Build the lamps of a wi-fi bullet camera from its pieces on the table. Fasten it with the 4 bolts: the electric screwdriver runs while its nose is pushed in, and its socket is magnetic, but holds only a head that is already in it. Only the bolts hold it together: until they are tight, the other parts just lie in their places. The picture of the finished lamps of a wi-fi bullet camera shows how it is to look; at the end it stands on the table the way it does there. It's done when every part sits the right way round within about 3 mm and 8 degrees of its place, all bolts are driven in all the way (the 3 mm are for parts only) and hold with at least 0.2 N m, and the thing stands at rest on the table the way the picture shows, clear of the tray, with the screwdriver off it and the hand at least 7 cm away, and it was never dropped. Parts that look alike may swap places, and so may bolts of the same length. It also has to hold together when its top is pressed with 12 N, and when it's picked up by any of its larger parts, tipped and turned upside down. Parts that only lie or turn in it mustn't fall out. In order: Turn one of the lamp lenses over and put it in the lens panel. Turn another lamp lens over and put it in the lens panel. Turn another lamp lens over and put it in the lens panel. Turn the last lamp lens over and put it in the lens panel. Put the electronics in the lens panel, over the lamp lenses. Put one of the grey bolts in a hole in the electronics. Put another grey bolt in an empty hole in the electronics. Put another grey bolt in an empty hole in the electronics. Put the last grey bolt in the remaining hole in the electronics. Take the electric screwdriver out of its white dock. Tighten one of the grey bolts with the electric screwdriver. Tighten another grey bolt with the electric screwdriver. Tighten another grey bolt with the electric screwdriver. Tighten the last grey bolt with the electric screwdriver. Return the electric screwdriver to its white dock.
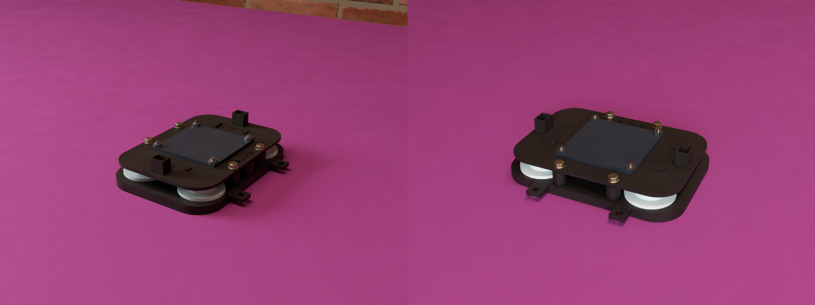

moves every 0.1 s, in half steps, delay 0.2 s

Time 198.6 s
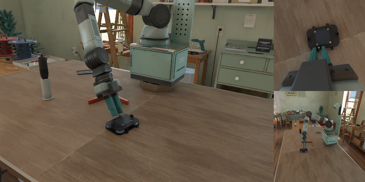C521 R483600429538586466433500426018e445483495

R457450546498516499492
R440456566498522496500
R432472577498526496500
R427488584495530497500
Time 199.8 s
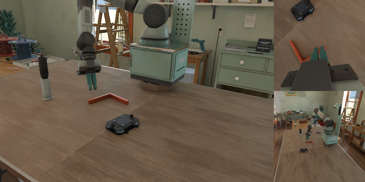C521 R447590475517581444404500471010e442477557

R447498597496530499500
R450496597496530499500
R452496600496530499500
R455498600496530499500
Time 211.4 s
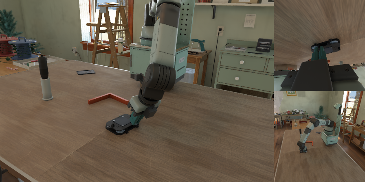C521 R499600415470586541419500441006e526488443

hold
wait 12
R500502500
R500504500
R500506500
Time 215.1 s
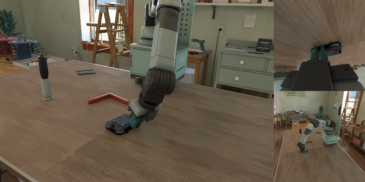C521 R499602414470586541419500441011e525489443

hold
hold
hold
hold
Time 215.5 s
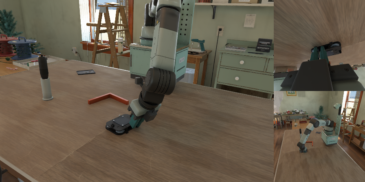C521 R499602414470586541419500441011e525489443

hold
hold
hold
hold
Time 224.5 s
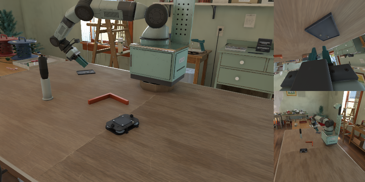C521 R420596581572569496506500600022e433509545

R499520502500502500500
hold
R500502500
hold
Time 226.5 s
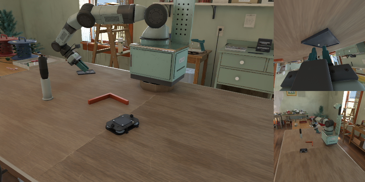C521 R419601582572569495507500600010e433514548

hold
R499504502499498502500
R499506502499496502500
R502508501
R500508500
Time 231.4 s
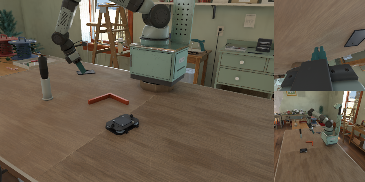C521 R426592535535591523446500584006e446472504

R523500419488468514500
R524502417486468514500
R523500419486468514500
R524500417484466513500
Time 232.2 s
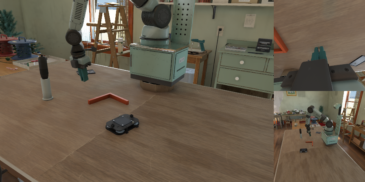C521 R435592503509599514415500552006e460458493

R530498419481468507500
R529498421481468507500
R532500420481466507500
R535500422481466504500
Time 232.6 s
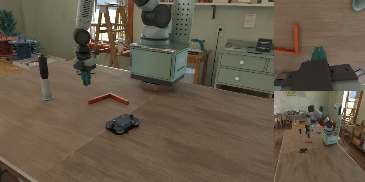C521 R442592484500600501404500528006e463455492

R538500422479466503500
R537500423479468503500
R538500425480468501500
R542500422479468498500
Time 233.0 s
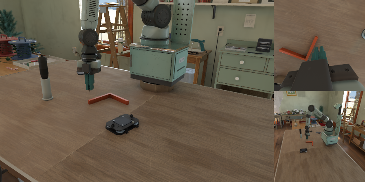C521 R450592467499599487400500504006e463455493

R544498423479468498500
R544498423481468497500
R545500422481466497500
R545500425482466495500
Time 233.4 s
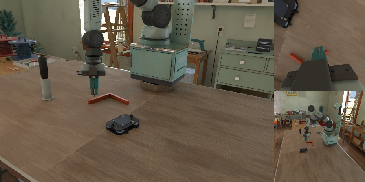C521 R459592451505596474402500481006e460458494

R546500427480468494500
R544500426481468492500
R546504427481468492500
R550510428482468491500
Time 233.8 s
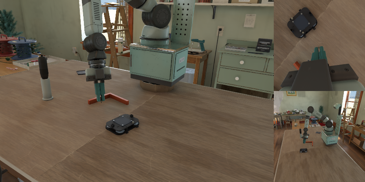C521 R468592435517592464409500458006e455464494

R543526439487474491500
R534542453488480492500
R522540471492486494500
R511526488
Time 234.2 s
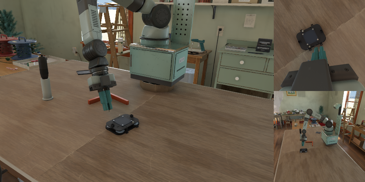C521 R476597424528587460418500443006e449477492

R504512498
hold
hold
hold
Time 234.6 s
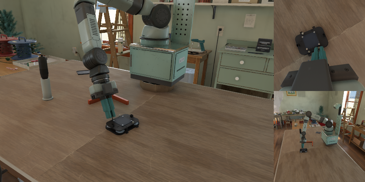C521 R477600423530586459419500441006e447482491

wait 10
R502502501
R502504501
R502504501
hold
R500502500
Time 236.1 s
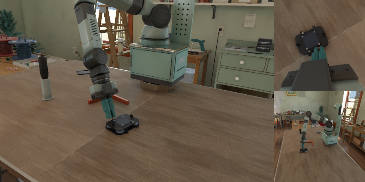C521 R477601423530586459419500441006e447482491

R500504500
hold
hold
R502502501
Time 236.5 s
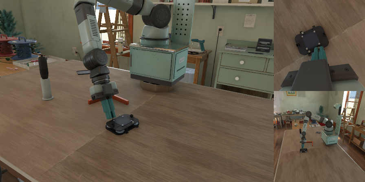C521 R477601423530586459419500441006e447483491

hold
hold
R500502500
hold
hold
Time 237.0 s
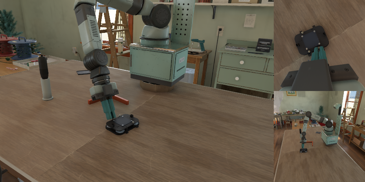C521 R477602423530586459419500441006e447483491

hold
hold
R500500500500500500514
R500500500500500500505
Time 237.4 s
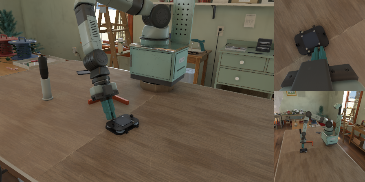C521 R477602423530586459419500441006e447483490

hold
hold
hold
hold
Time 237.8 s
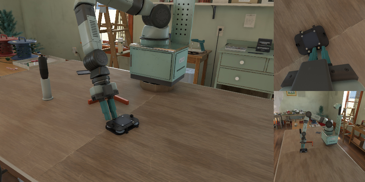C521 R477602423530586459419500441011e447483490

R500498500
R500496500
R500494500
R500494500
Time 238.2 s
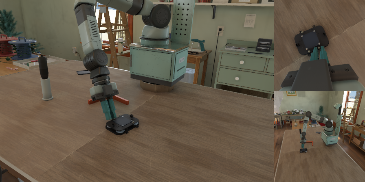C521 R477602423530586459419500441011e447483491

R500494500500500500507
hold
R500498500
R500498500
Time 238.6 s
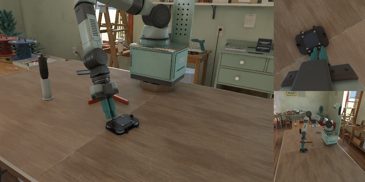C521 R477601423530586459419500441013e447482491

hold
hold
hold
hold
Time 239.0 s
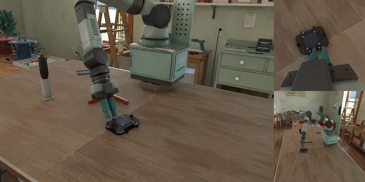C521 R477600423530586459419500441018e447482491

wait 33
R499496502
R496488507
R484472521500506500500
R470456538498512499493
R454452558497520498500
R442462577497524498500
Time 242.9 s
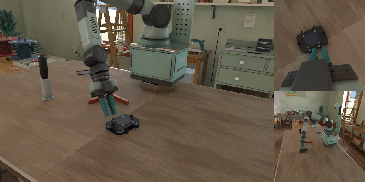C521 R475596426529586458417500444018e447477497

R438476586497526498500
R435486591495528497500
R441496593495530497500
R444500592496528499500
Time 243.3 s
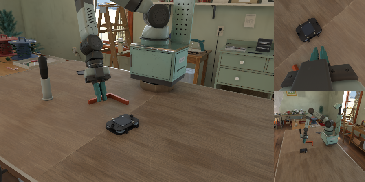C521 R463589442522585451409500459011e442472519

R446500596496528499500
R445500600496530499500
R449502598496528499500
R450502601496528499500
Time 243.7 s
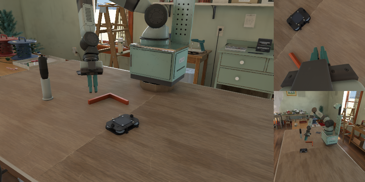C521 R450589465510582444402499482011e441473543

R453502603496528499500
R456500603496530499500
R459500602496528499500
R460500603496528499500
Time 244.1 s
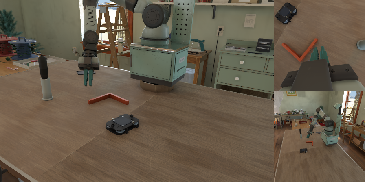C521 R440589486498580440400499503011e447475568

R462502604494530501500
R466502602494530501500
R468502606494528501500
R468500606496528502500
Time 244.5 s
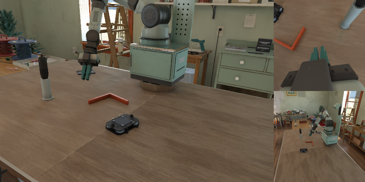C521 R433589508485578439403500524011e460479590

R470500607496530502500
R473500602496528502500
R473500605496528502500
R476502609496530502500
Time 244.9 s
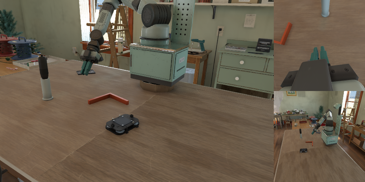C521 R427589530471576441410499543011e477483606

R481500608496530502500e578516542
R485500610496530502500
R488502612496528502500
R489504618495528504500
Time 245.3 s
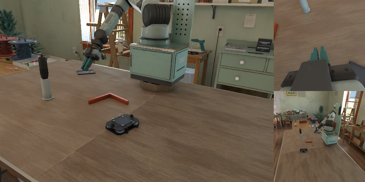C521 R423589552458573446421500561011e494487616

R493510615497528505500
R495520612498528503500
R496534593498524503500
R497548570498518503500
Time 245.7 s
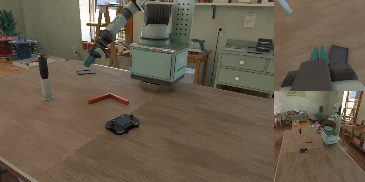C521 R421590574448571453433500574011e510494621

R499546545499512502500
R499532519500506500500
R500518507
hold
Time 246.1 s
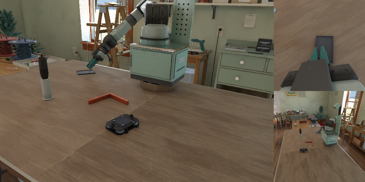C521 R421600587441569458442500581011e514504623

hold
hold
hold
hold
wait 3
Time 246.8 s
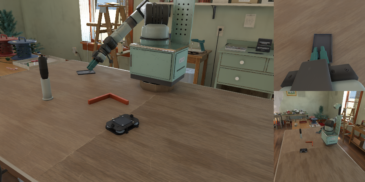C521 R421600587441570459442500582011e514504623

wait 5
R500502500
R500504500
R500508500
R500508500
R501508498
hold
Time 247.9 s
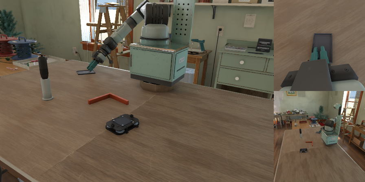C521 R421602587441570459442500582011e514505623

R500504500
R500504500
R500504500
R500504500
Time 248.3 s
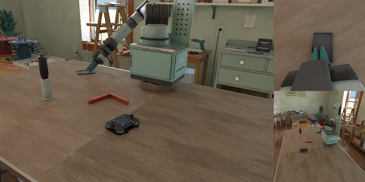C521 R421603587441570459442500582011e514506623

hold
hold
R500500500
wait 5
R500500500500500500489
hold
hold
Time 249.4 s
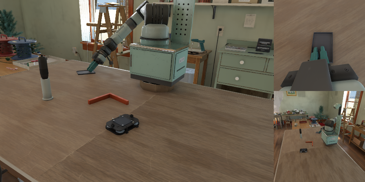C521 R421603587441570459442500582008e514506623

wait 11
R500498500
R500494500
R499484494501498498500
R499466480502496497500
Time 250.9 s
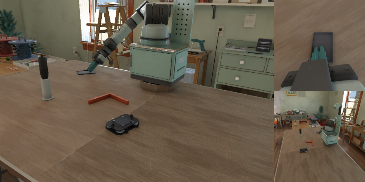C521 R421603587441570459442500582006e514506623

R499454461503490495500
R502456436508484491500
R504466411511478488500
R509480396513474484500
